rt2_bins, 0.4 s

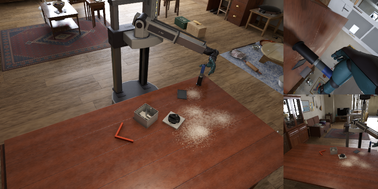R 623 332 906, 2 -99 -11, 99 4 -15, 93, tips 15 -10 122, 21 104 119, 4 105 123, -12 106 119, -29 101 99. Base. Camera 1667 -894 1919, -65 38 -66, 47 88 3

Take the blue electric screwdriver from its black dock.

0 129 113 128 128 128 128 0 128 128 128 128 128 128 128 128 128 128 128 128 128 128 128 128 128 128
